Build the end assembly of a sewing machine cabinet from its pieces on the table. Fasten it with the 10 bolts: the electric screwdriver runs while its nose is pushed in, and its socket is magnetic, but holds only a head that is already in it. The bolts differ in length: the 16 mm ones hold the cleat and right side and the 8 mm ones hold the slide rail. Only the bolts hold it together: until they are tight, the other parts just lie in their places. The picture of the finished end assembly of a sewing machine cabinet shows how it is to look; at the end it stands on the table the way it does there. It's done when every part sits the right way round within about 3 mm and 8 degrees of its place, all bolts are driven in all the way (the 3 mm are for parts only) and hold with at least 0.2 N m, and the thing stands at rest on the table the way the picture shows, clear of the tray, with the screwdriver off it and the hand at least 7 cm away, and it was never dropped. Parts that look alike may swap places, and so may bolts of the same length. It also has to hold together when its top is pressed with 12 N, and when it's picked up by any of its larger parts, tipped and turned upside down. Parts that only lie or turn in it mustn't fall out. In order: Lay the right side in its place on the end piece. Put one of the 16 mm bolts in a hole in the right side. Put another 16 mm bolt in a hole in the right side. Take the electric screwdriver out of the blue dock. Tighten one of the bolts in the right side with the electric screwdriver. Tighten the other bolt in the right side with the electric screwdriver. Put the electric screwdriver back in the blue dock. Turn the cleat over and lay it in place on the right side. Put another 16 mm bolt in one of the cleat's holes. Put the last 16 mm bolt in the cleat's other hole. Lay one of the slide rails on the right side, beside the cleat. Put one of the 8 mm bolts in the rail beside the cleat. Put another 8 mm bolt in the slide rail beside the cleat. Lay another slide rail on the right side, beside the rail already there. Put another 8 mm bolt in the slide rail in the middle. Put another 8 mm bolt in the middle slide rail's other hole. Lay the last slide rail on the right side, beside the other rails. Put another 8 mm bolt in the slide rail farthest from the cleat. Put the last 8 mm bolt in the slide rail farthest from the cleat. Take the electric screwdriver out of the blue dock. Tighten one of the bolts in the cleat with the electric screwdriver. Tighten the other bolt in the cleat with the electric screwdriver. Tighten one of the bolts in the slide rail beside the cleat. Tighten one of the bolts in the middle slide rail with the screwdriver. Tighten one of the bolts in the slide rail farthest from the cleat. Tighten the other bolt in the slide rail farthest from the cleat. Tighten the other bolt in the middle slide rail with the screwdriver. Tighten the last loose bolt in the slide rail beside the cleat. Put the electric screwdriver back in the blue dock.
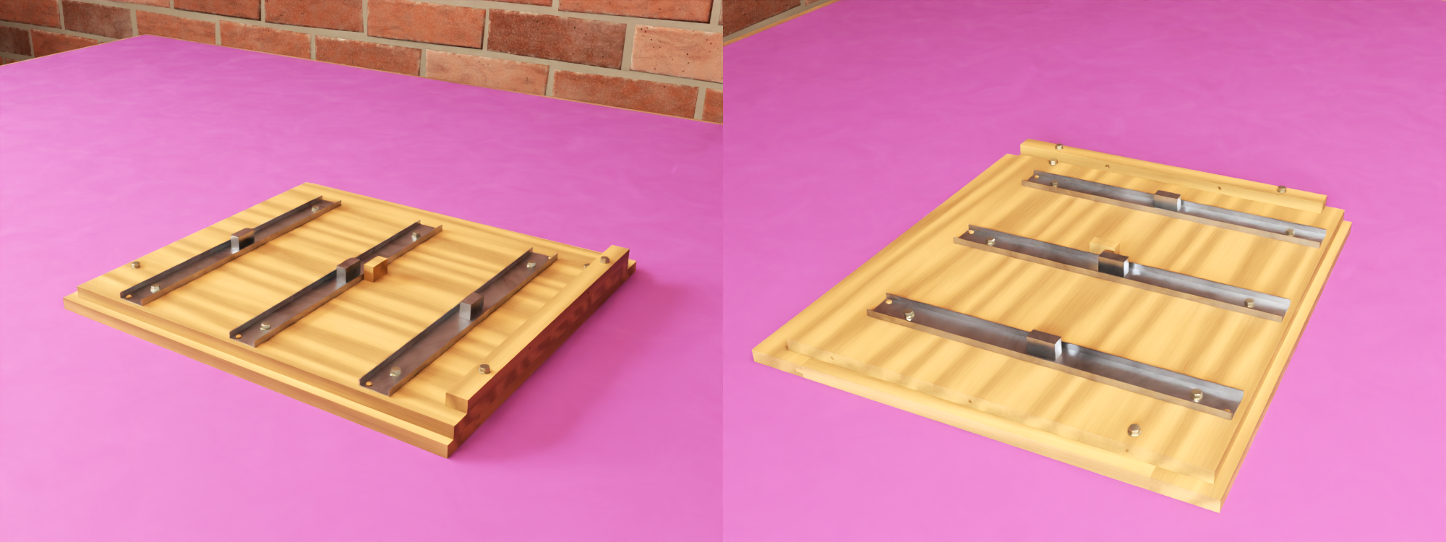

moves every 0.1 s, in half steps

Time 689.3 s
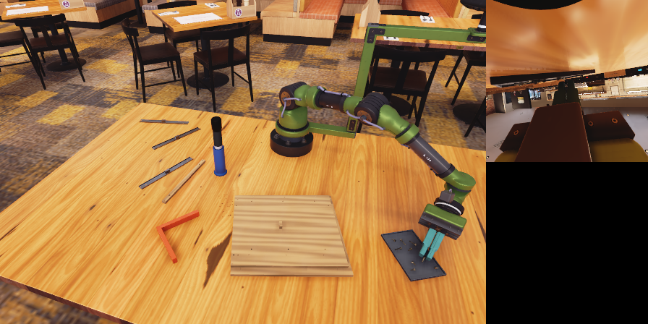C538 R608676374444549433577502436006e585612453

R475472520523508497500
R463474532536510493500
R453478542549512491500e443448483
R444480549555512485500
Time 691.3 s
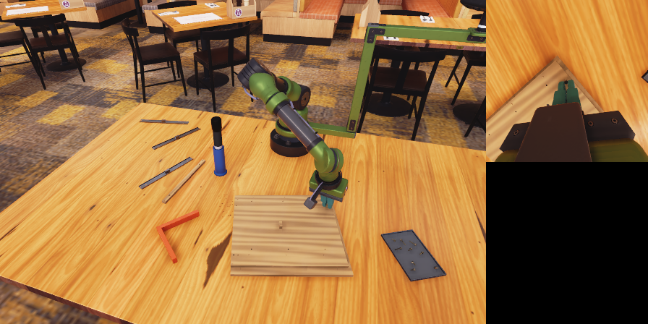C538 R556675421518594529586499449006e501587459

hold
hold
R500500500498500499500
hold
hold
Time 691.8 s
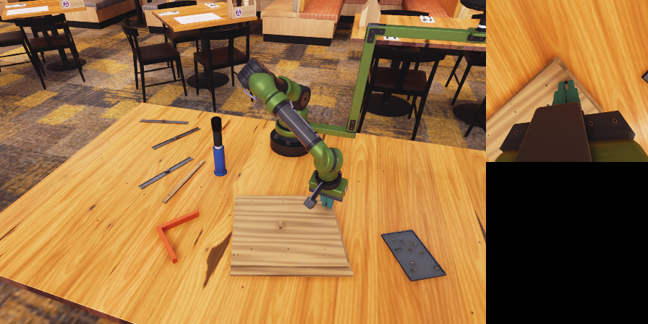C538 R556675421519594529586498449006e501587459

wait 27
R500502500
R500506500
R499508502
R500506500
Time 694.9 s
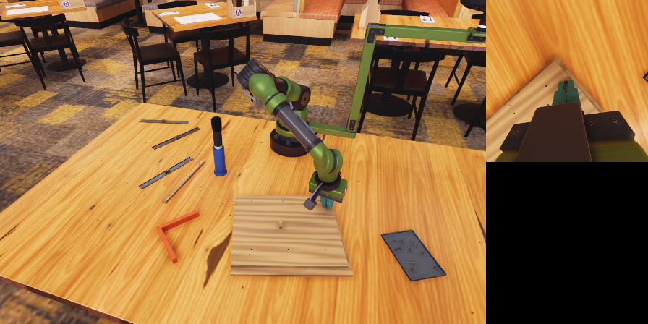C538 R556676421519594529586498449006e501588459

R500504500
R500504500
hold
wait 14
R500502500
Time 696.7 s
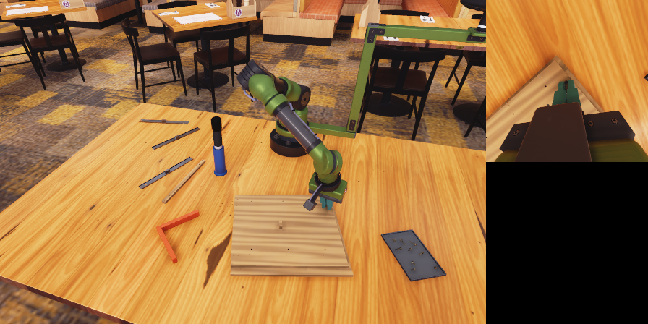C538 R556677421519594529586498449006e501588459

hold
R500502500
R500502500
hold
R500502500
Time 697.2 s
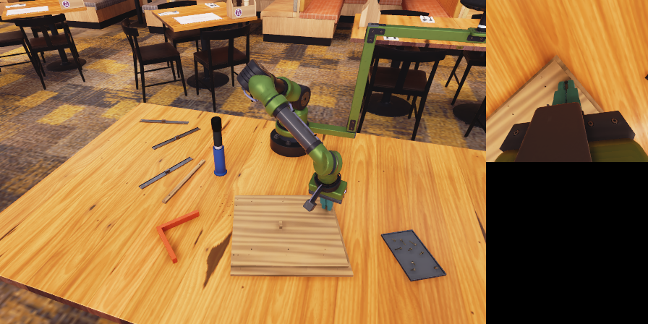C538 R556677421519594529586498449006e501589459

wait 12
R500500500500500500516
hold
hold
hold
hold
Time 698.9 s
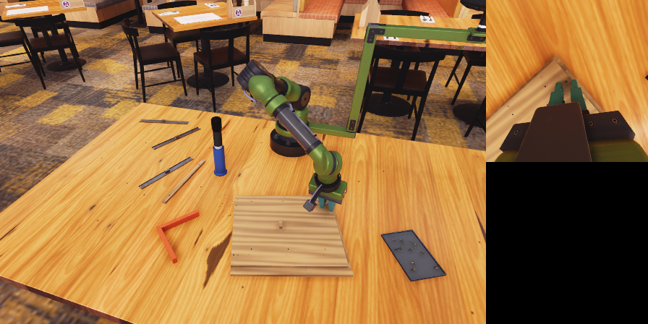C538 R556677421519594529586498449022e501589459

hold
hold
hold
hold
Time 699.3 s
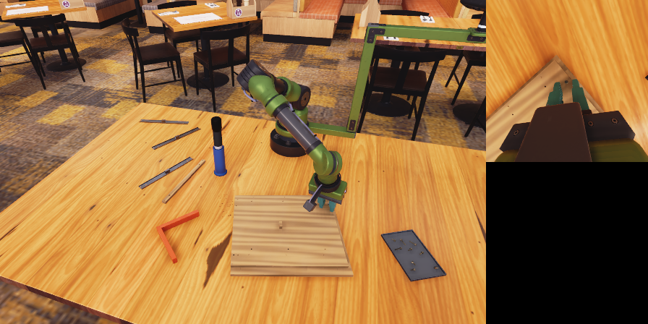C538 R556677421519594529586498449022e501589459

hold
hold
hold
hold
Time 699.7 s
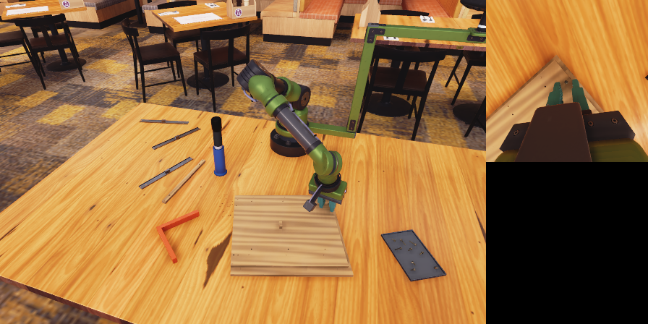C538 R556677421519594529586498449022e501589459

hold
hold
hold
hold
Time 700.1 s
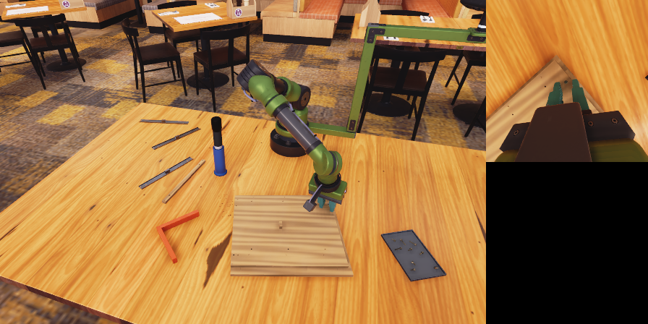C538 R556677421519594529586498449022e501589459

hold
hold
hold
hold
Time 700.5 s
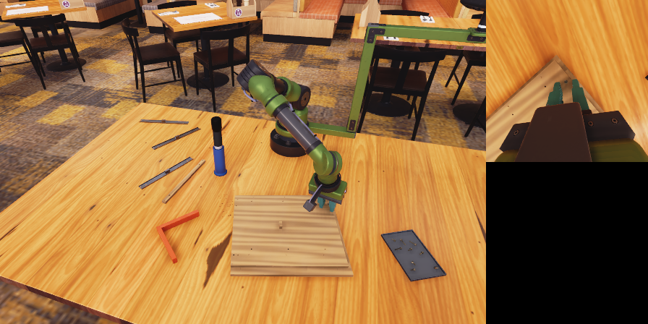C538 R556677421519594529586498449022e501589459

hold
hold
hold
hold
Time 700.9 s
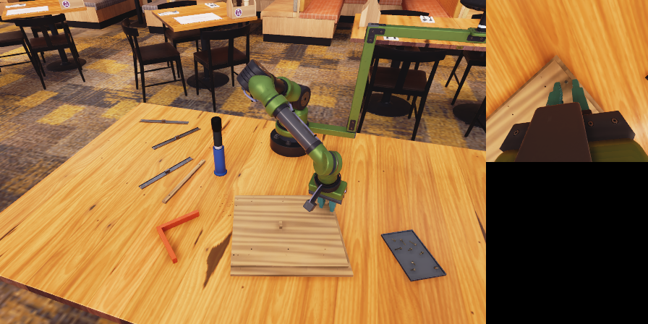C538 R556677421519594529586498449022e501589459

hold
hold
hold
hold
